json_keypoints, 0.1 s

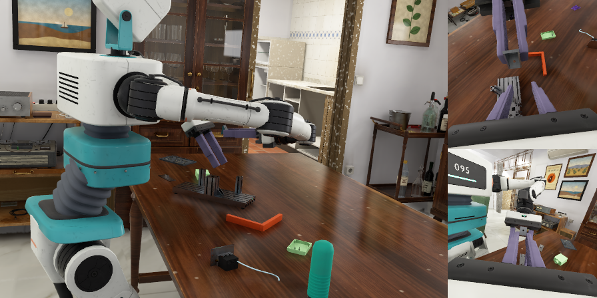R 451 -20 1019, -50 86 -13, 87 50 0, 17. L 437 4 915, 31 -54 -79, -87 -50 0, 48. Base. Camera -438 -1248 1292, 57 80 -21, 82 -57 7
{"right": {"points": [510.8, -122.9, 1034.4, 435.4, -29.1, 1018.5, 467.4, -10.7, 1018.7]}, "left": {"points": [400.2, 68.1, 1009.2, 407.4, -13.1, 914.9, 466.3, 20.8, 914.6]}, "base": [0.0, 0.0, 0.000]}

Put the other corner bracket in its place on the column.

{"right": {"points": [510.8, -122.9, 1034.5, 442.7, -24.9, 1018.6, 460.0, -14.9, 1018.7]}, "left": {"points": [397.7, 72.5, 1017.2, 407.1, -7.4, 922.9, 461.6, 24.0, 922.6]}}
